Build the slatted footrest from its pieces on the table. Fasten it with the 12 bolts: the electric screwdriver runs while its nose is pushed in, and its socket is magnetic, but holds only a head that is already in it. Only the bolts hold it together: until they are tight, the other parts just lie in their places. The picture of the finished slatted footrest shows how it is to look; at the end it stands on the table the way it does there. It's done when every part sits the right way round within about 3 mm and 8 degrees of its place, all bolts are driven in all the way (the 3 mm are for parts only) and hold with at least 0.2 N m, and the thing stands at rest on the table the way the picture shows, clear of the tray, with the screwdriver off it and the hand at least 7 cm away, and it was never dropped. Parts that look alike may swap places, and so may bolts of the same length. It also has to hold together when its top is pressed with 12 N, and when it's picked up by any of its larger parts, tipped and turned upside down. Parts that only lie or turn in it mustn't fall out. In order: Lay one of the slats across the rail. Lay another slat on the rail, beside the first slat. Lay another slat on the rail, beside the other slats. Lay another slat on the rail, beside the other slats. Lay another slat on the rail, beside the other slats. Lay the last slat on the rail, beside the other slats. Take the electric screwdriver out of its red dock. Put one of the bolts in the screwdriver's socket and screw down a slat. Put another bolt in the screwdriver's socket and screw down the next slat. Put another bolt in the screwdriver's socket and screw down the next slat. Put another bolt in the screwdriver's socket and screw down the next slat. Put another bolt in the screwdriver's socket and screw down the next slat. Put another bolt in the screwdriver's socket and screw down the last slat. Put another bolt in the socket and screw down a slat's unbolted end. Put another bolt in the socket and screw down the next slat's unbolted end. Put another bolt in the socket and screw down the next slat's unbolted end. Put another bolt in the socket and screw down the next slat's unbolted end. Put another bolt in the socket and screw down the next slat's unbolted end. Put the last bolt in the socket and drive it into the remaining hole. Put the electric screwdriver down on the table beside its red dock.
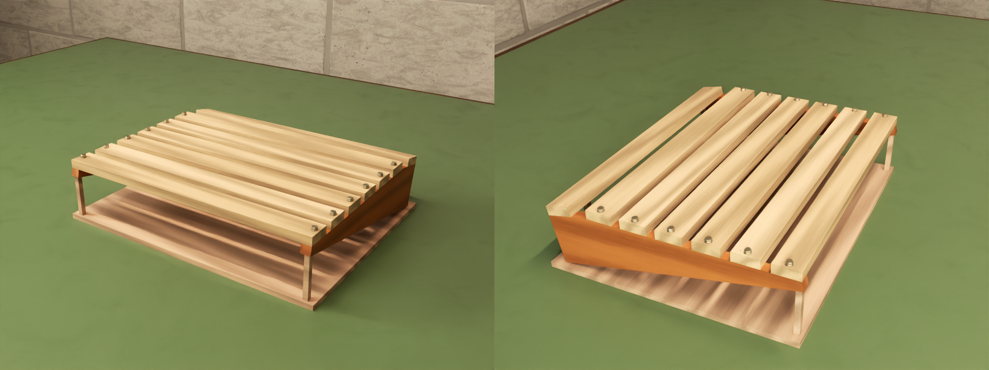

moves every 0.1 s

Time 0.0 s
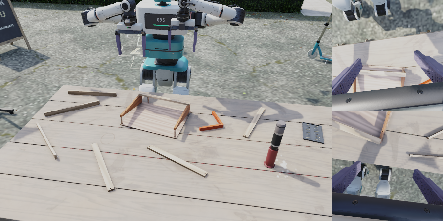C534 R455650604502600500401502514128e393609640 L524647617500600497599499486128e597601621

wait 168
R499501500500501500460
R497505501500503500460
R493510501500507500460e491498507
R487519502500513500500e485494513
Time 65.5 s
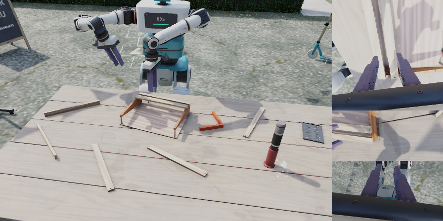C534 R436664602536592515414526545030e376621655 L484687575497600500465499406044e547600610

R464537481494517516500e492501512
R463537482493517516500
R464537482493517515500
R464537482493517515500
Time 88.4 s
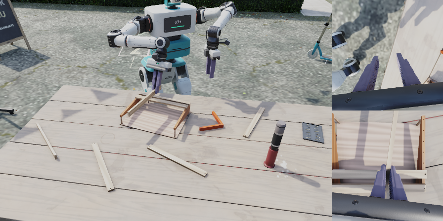C534 R488688562485594469412501547009e432633617 L569687614498600499526499404044e600608680

L500500499 B559500499
B563500499
B565500500
B564500500
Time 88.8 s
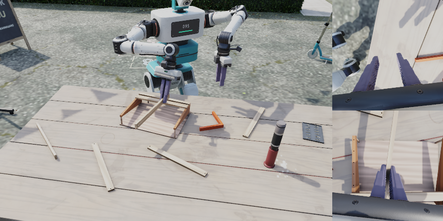C534 R500688538485594469412501547009e444633593 L581687589498600499526499403044e612608656

B560500500
B555500500
B547500500
B537500499
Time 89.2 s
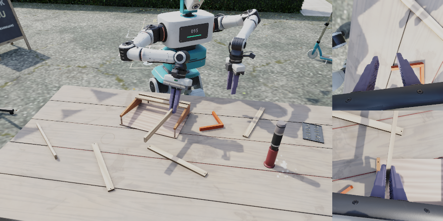C534 R510688518485594470412501547009e455633571 L591687569498600499526499403044e623608634

L499499501500500500500 B526500499
R499498501 B515500500
B505500498
R495499501499501500500 L496500499500501500500 B501500489
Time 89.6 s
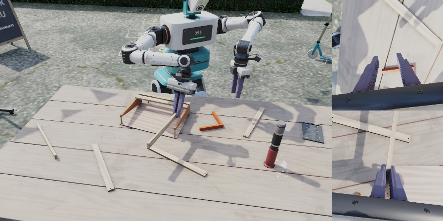C534 R514688509485594470412501547009e458632565 L595687560498600499526500403044e626608627

R485499502499503500500 L489500496500503500500 B502500476
R475501503500504499500 L482500491500504500500 B506500462
R470501505501505499500 L478500490500505500500 B508500451
R470500508501506500500 L477500491500505500500 B510499441
